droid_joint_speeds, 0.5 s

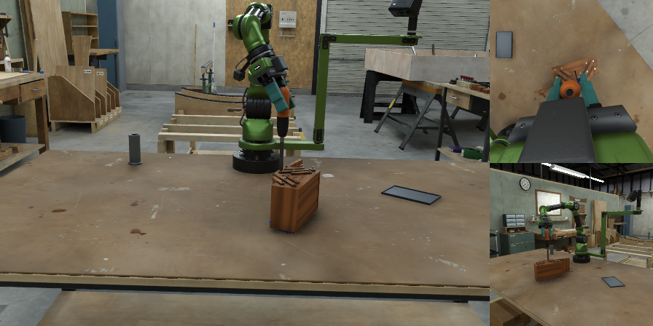R joints 1 14 -6 88 10 81 -103, 465 58 291, 26 46 -85, 89 -46 2, 34. Camera 1688 -30 473, -97 -1 -26, -1 100 3

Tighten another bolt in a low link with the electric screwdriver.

[-0.06, 0.02, 0.02, -0.17, -0.08, 0.10, 0.12, 1.00]
